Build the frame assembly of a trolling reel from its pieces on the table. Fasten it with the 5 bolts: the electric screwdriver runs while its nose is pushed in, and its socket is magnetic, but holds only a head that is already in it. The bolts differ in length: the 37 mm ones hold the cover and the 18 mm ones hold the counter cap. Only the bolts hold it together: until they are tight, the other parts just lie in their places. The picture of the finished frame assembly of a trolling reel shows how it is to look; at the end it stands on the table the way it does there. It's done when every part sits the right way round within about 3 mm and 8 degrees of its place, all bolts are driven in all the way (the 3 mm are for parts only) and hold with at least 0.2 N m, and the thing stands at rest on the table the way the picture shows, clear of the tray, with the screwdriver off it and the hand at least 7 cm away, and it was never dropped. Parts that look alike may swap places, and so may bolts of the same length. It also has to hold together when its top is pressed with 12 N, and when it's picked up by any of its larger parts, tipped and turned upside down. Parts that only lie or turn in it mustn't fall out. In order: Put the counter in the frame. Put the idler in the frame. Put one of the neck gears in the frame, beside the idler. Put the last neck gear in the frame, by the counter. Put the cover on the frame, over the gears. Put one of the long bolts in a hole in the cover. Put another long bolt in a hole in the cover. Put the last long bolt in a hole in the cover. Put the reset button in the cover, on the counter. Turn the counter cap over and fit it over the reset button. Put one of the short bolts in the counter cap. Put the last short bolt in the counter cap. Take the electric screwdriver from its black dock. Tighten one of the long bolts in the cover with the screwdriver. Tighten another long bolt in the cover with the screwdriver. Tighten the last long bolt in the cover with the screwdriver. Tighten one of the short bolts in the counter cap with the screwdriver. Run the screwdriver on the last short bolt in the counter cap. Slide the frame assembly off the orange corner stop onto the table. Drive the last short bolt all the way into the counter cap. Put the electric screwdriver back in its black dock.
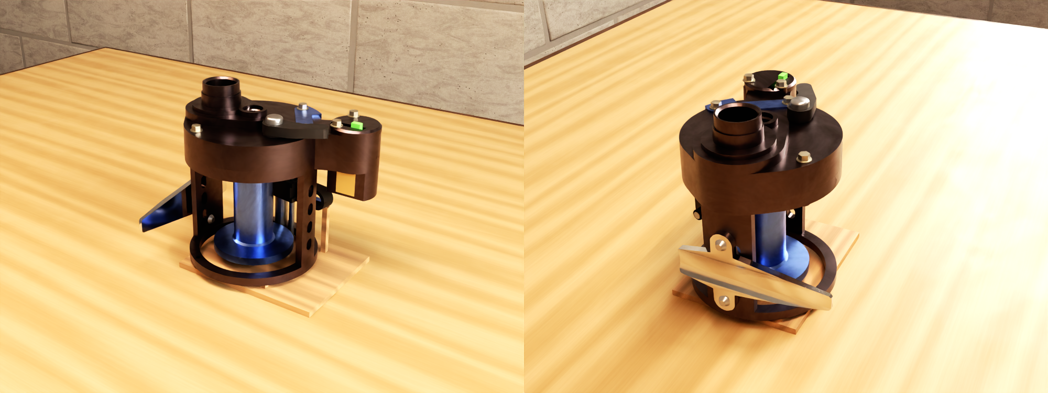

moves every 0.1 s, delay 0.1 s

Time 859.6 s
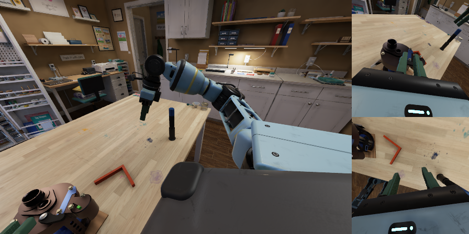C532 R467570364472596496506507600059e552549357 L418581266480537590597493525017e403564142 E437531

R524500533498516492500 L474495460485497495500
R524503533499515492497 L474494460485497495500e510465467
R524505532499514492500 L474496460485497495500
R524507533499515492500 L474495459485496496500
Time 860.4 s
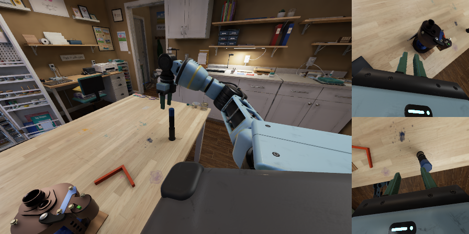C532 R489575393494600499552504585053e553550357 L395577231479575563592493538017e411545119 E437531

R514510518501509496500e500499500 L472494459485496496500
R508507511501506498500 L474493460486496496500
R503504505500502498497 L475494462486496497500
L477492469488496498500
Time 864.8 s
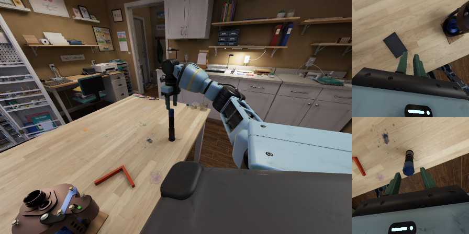C532 R494580400500600500562500579054e552551357 L377574205482592534588500548017e413542117 E437531

R500500500500500500497
hold
hold
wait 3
R500500500500500500503
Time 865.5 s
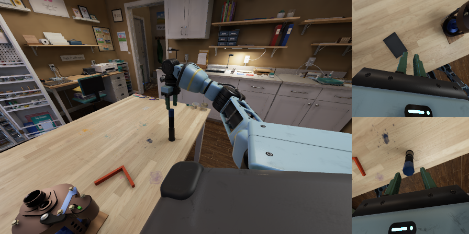C532 R494580400500600500562500579051e552551357 L377574205482592534588500548017e413542117 E437531

hold
R500500500500500500497
hold
hold
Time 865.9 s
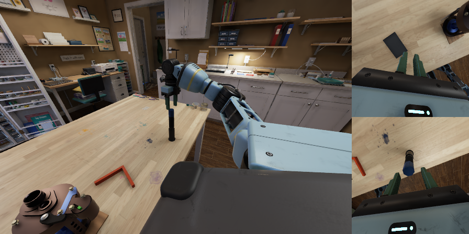C532 R494580400500600500562500579051e552551357 L377574205482592534588500548017e413542117 E437531

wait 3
R500500500500500500503
hold
hold
R500500500500500500497
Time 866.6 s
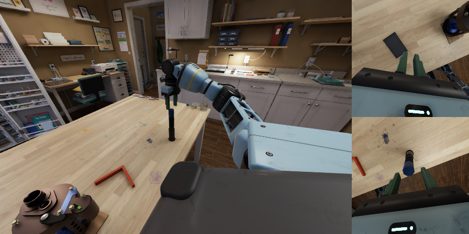C532 R494580400500600500562500579054e552551357 L377574205482592534588500548017e413542117 E437531

hold
hold
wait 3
R500500500500500500503
hold
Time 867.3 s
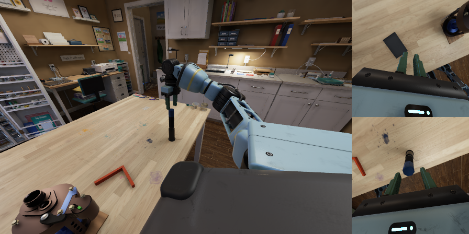C532 R494580400500600500562500579054e552551357 L377574205482592534588500548017e413542117 E437531

R500500500500500500497
hold
hold
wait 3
R500500500500500500503
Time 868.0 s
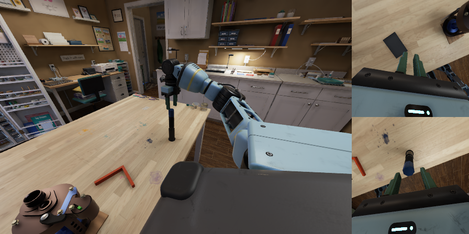C532 R494580400500600500562500579051e552551357 L377574205482592534588500548017e413542117 E437531

hold
R500500500500500500497
hold
R500500500500500500497
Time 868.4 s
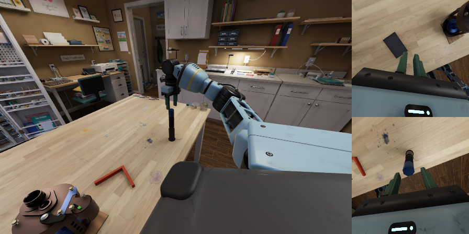C532 R494580400500600500562500579051e552551357 L377574205482592534588500548017e413542117 E437531

hold
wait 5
R499501499
R498508499500499500500
R497516498500499499500
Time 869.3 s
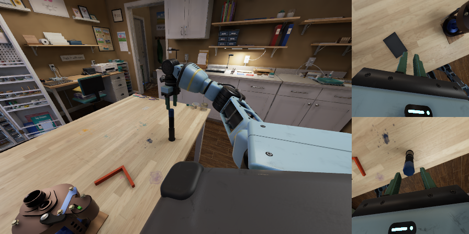C532 R493581400500600500561500579051e552551357 L377574205482592534588500548017e413542117 E437531

R498520498500499499500
R499522499
R500522500
R500522499
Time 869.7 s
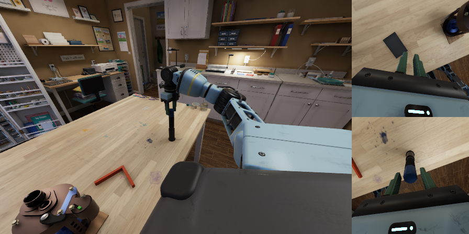C532 R493590399501600500561500579051e554553357 L377574205482592534588500548017e413542117 E437531

R500523499
R500523500
R500520500
R500515499
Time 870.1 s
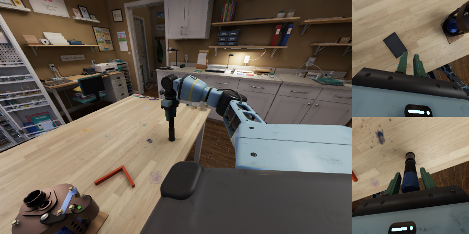C532 R493600399501600500561500579051e556555357 L377574205482592534588500548017e413542117 E437531

R500508499
R500502500
hold
hold
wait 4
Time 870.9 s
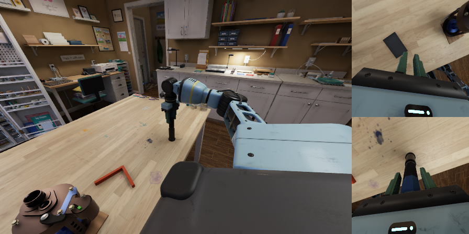C532 R493602399501600500561500579051e556556356 L377574205482592534588500548017e413542117 E437531

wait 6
R500500500500500500460
R500500500500500500460
R500500501500500500460
R500500500
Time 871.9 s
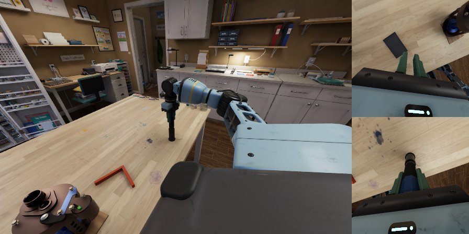C532 R493602399501600500561500579032e556556357 L377574205482592534588500548017e413542117 E437531

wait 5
E502500
E517504
E545511
E579519
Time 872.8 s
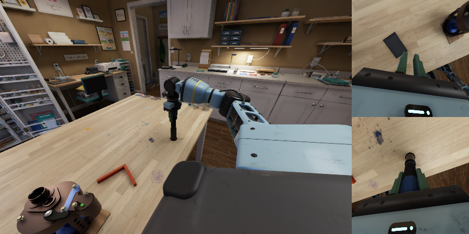C532 R505602399501600500566500575032e565555352 L376573213484592535591500542017e406542123 E441532

E609526
E630531
E637533
E630531
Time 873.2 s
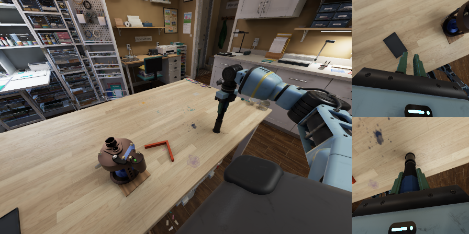C540 R590599374500600499594500533032e619552304 L386570276503592538600500491017e368539183 E470539

E609526
E576518
hold
hold
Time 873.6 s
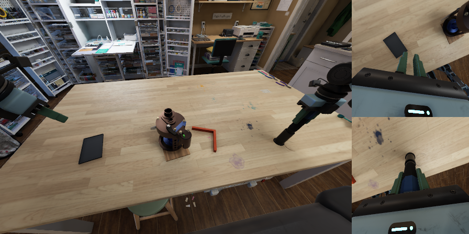C545 R640596329500600499600500494032e640550253 L414568316518592534589500454017e362536237 E493545

hold
hold
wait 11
R500495500
R499486500
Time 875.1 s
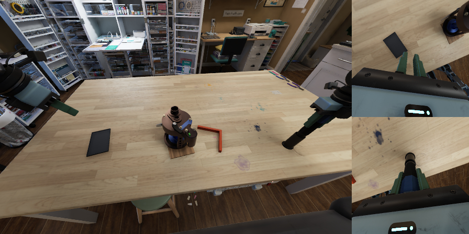C545 R642596326500600499600500492032e641550250 L415568318518592534588500452017e362536239 E494545

R499474500
R499464500
R500459500
R500459500
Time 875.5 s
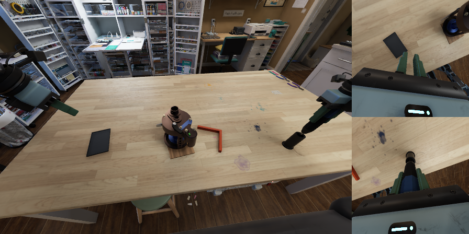C545 R641584326500600499600500492032e640548252 L415568318518592534588500452017e362536239 E494545

R492463501500499500500
R477470503500498500500e495492510
R464476504500496500500
R457481504500495500500e494492511
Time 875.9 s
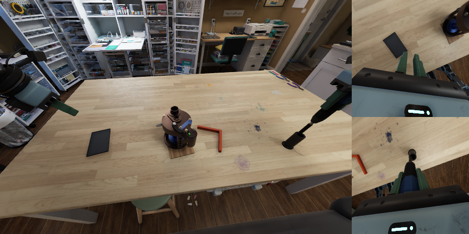C545 R635570327500600499600500495032e637545257 L415568318518592534588500452017e362536239 E494545

R455485504500495500500e494490511
R454487504500495500500e493489512
R453488504500495500500
R454487503500495501500e489490515
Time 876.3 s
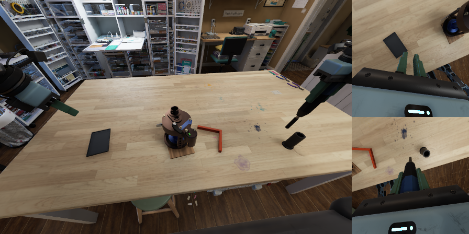C545 R615564329501600499600499503032e634540263 L415568318518592534588500452017e362536239 E494545

R454488503500495501500 Le500500500
R453488504501495500500e487484516
R452491503500495500500e485479515 L500503499e500505502
R451487503501495501500e484473514
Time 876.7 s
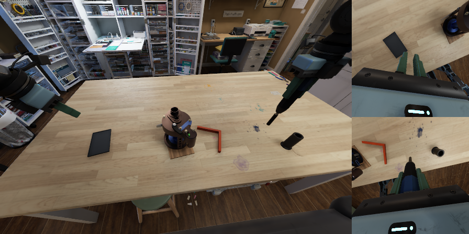C545 R594562332501600500599499510032e628537271 L415571319518592534588500452017e362539240 E494545

R452492502499495500500e480476515 L500503499499500500500
R451487505500495500500 Le500498500
R452489505500495500500
R452489505501494501500e474482517
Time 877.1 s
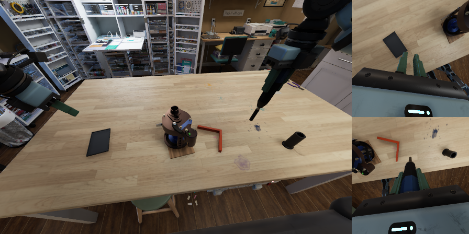C545 R573556333500600500598500518032e618525279 L416568318518592534588500452017e362537240 E494545

R454496504500495500500 Le500502500
R453490503501495500500
R452490503501495501500
R453495504500495501500
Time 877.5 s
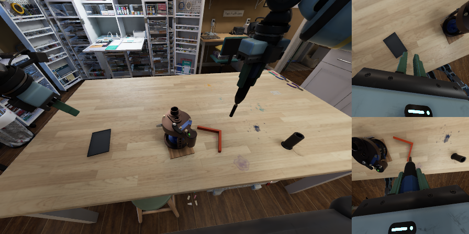C545 R552553335500600500597500526032e605520287 L416569318518592533588500452017e362538240 E494545

R453493504500495500500
R451493504500494500500e460491514
R450494504500494500500
R450495504501495500500
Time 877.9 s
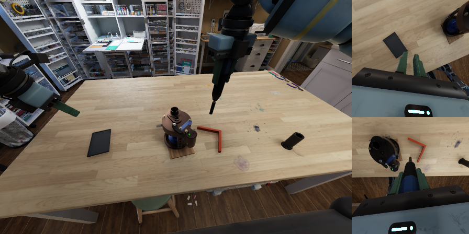C545 R531550337500600500594500534032e588516293 L416569318518593533588500452017e362538240 E494545

R451495504501495501500
R452497505500495501500e455495506
R452497505500495500500
R452497504501495500500
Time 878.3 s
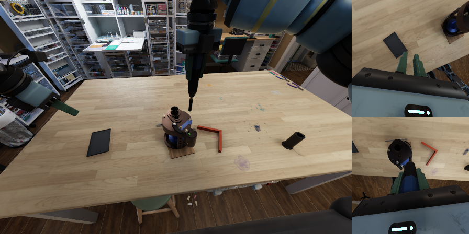C545 R509548339499600500591501541032e567514296 L416568318518593533588500452017e362537240 E494545

R454500504501495500500
R458504504501495500500
R468509503500496500500
R484514502e485505499
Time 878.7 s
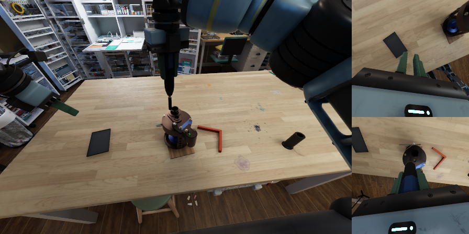C545 R490549341500600500588500548032e548516296 L416568318518593533588500452017e362537240 E494545

R496513502
R500506501
hold
hold
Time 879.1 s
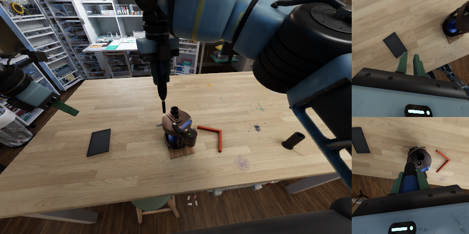C545 R487554341500600500588500548032e547517296 L416568318518593533588500452017e362537240 E494545

hold
hold
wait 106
R499500499
R499502499499500500500
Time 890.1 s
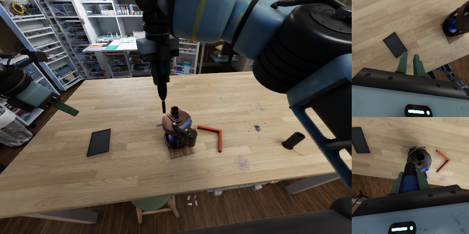C545 R487554341500600500588500548032e547517296 L416568318518593533588500452017e362537240 E494545

R499503500
R500504500499500500500
R500504500
R500503500
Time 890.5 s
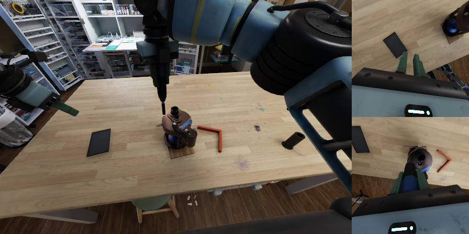C545 R487556341500600499588501548032e547518296 L416568318518593533588500452017e362537240 E494545

R500501500
hold
hold
R500499499
hold
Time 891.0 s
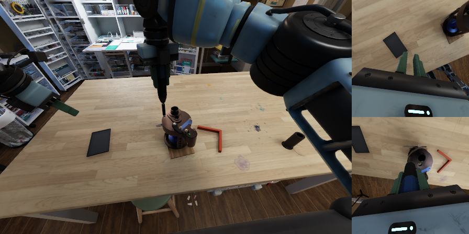C545 R487557341500600499588501548032e547519297 L416568318518593533588500452017e362537240 E494545

hold
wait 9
R499500499500500499500
hold
hold
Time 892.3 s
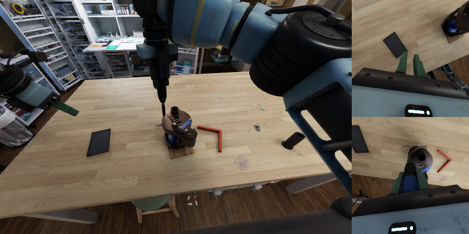C545 R486557341501600499588500548032e546519296 L416568318518593533588500452017e362537240 E494545

R500500500
R501501500
hold
R500502500
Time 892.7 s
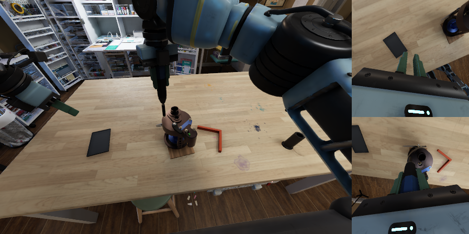C545 R487557341500600499588500548032e547519297 L416568318518592533588500452017e362537240 E494545

hold
R499503499
R500504499
R500505499
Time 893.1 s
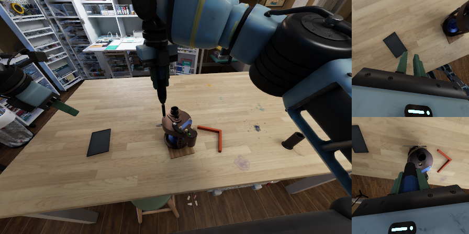C545 R487558341501600499588500548032e547519297 L416568318518592533588500452017e362537240 E494545

R500506500 L500500500
hold
R500503499
R500503499
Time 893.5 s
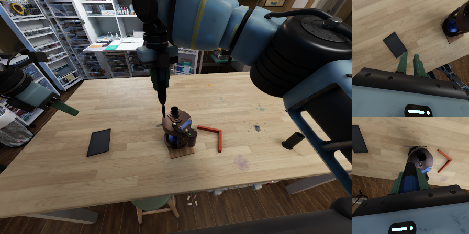C545 R486559341500600499588500548032e548520297 L416568318518592533588500452017e362537240 E494545

hold
hold
R500503500
hold
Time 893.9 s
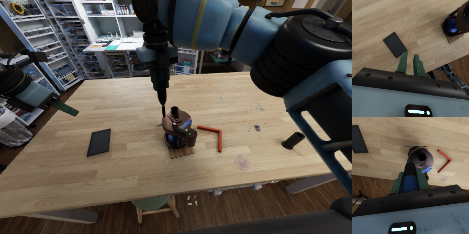C545 R486559341500600499588500548032e548520297 L416568318518592533588500452017e362537240 E494545

R500504501
hold
R500504500
R500504500
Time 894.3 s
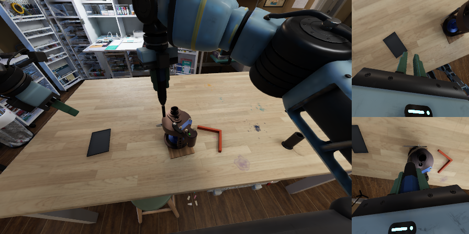C545 R486559341500600499588500548032e548520297 L416568318518592533588500452017e362537240 E494545

R500504500
R500504500
hold
R501504500
